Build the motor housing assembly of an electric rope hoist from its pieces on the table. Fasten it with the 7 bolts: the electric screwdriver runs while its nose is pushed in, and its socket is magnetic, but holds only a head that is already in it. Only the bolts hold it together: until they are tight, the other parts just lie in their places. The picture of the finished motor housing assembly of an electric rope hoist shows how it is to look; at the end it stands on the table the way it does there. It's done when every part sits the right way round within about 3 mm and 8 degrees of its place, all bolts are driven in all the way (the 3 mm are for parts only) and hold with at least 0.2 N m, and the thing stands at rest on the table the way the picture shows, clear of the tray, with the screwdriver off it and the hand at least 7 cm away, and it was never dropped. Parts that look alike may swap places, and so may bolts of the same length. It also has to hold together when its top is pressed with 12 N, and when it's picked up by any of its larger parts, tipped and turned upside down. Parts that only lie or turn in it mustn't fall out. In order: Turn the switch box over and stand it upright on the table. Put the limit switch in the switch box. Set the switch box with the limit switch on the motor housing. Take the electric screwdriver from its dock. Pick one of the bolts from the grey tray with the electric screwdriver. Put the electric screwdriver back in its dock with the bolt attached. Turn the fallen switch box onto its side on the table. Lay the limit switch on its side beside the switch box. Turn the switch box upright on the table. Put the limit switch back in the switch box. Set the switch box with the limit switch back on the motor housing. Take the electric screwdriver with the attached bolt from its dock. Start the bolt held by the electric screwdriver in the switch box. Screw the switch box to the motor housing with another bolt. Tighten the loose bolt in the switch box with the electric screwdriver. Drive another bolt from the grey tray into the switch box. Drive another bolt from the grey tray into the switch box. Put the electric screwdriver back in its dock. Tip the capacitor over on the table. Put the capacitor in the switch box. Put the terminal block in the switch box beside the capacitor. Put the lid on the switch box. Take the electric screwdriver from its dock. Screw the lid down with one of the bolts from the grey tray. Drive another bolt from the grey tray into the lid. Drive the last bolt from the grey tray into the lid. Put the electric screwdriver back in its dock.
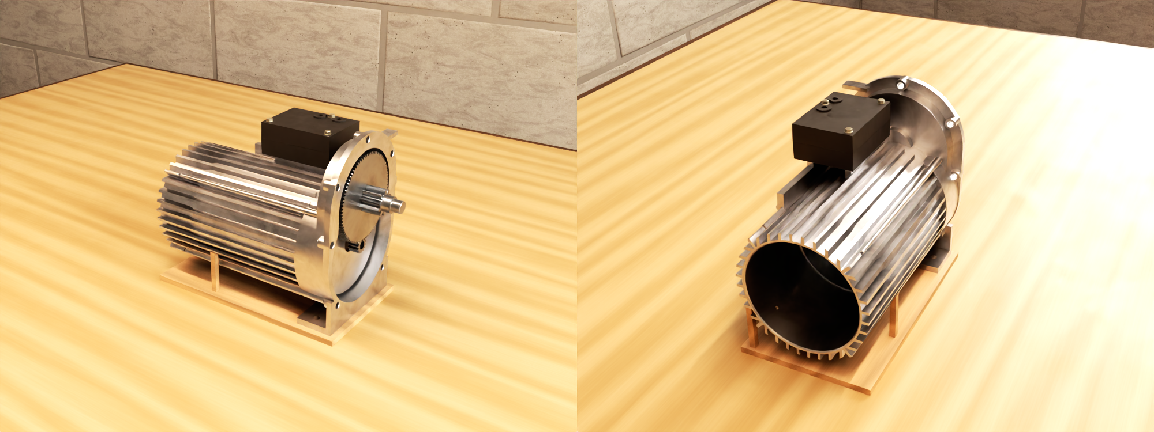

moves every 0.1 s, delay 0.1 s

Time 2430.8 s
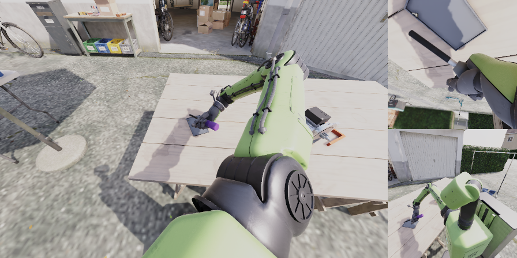C550 R498619358414493449505597478000t526563618i517553621m506538571r491534564e563544340 E452550

R499525501e498529501
R498519502e498525501
R498512502e498518501
hold
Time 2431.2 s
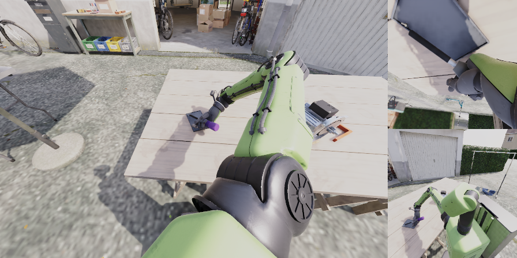C550 R498618358414493449505597478000t526563618i517553621m506538571r491534564e563545340 E452550

hold
hold
hold
R500500500
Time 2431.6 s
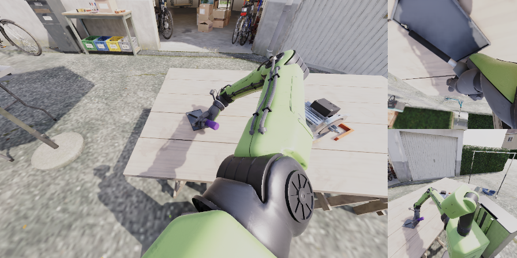C550 R498618358414492449504597478000t526563618i517553621m506538571r491534564e563546340 E452550

hold
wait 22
R498503500502499498500
R497507500504499496500
R497507501503499496500
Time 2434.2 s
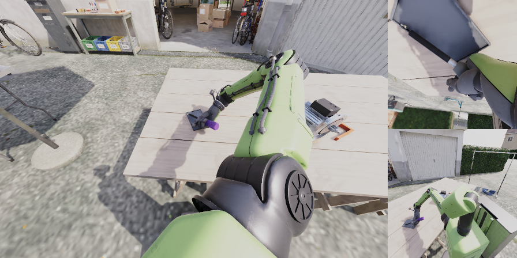C550 R498618358415493448505598479000t526563618i517553621m506538571r491534564e563545340 E452550

hold
R499501501
hold
hold
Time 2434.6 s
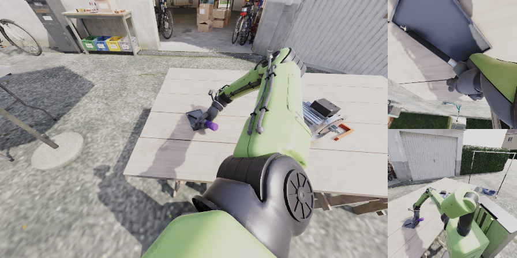C550 R497620358415497447508598481000t526563618i517553621m506538571r491534564e561545341 E452550

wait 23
R501500501
R503501503500501499500
R501503506502501497500
R497504509505499494500
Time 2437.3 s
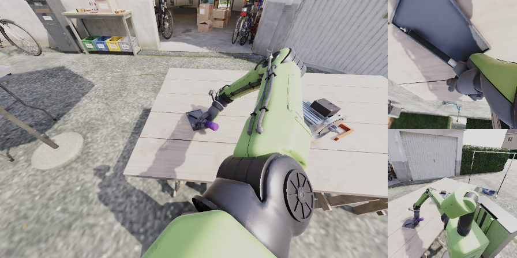C550 R498620359415497448508598481000t526563618i517553621m506538571r491534564e561545341 E452550

R495503507504498494500
R495502502502499496500
R496501500
R497500499
